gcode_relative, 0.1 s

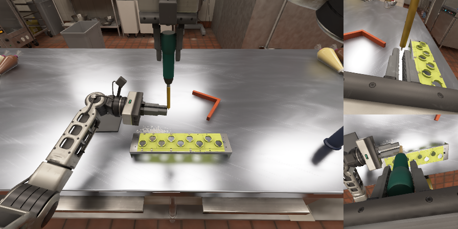R 486 8 283, 2 1 -100, 0 -100 -1, 34. L 484 27 99, 0 -99 -12, -100 0 0, 7. Base. Head 0 45. Camera 122 0 442, 71 0 -71, 0 -100 0

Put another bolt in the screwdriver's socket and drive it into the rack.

T1 G91 G1 X-2.7 Y-2.2 Z1.5 A0.0 B0.0 C0.0 S24.6
T2 G91 G1 X0.3 Y5.9 Z0.3 A0.0 B0.0 C0.0 S7.5
